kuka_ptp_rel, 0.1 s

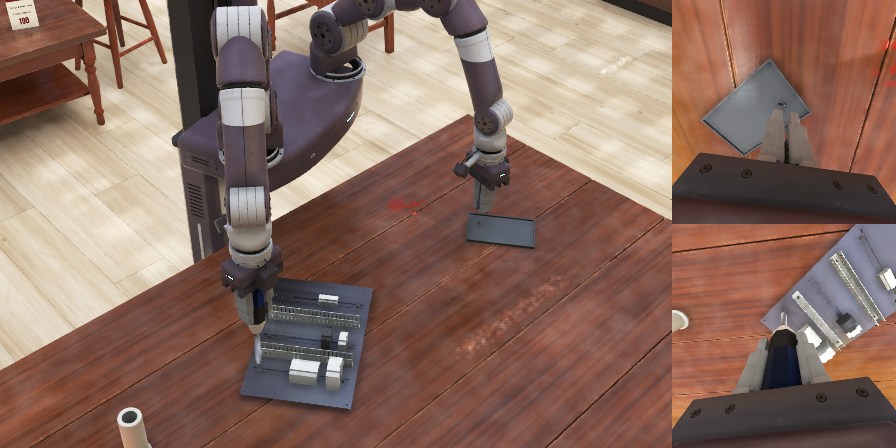R joints 57 15 30 96 0 38 -42, 263 -507 171, 0 0 -100, 26 97 0, 33. L joints -12 44 15 96 3 23 68, 468 97 54, 3 -2 -100, -86 52 -4, 8. Torso joints 683. Base. Camera 860 -1362 1218, -35 68 -64, 89 46 1

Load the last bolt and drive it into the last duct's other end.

R: GRIP(0.4)
L: PTP_REL {A1 -0.11, A2 0.16, A3 -0.01, A4 -0.29, A5 -0.35, A6 0.18, A7 -3.61}
L: GRIP(9.0)
